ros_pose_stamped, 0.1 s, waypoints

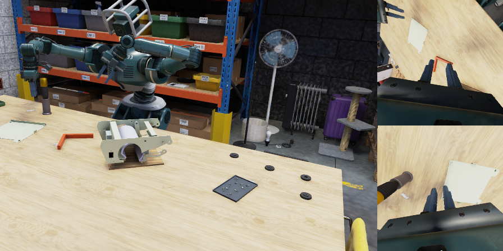R 536 -201 153, -1 0 -100, 75 66 -1, 16. L 423 137 258, 32 -45 -83, -47 69 -55, 30. Base. Camera 1543 1115 579, -85 -40 -35, -44 89 6
right_pose: {position: {x: 0.5363, y: -0.2011, z: 0.1531}, orientation: {x: -0.411, y: -0.911, z: 0.003, w: 0.004}}
right_gripper: {position: 0.0158}
left_pose: {position: {x: 0.4234, y: 0.1365, z: 0.2576}, orientation: {x: -0.285, y: 0.914, z: -0.275, w: 0.088}}
left_gripper: {position: 0.0304}
base: {forward: 0.0000, left: 0.0000, turn_left: 0.000}

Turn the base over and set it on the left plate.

right_pose: {position: {x: 0.5672, y: -0.2371, z: 0.1025}, orientation: {x: -0.523, y: -0.852, z: 0.003, w: 0.001}}
left_pose: {position: {x: 0.4236, y: 0.1330, z: 0.2556}, orientation: {x: -0.288, y: 0.909, z: -0.287, w: 0.088}}
base: {forward: -0.0007, left: 0.0005, turn_left: 0.000}
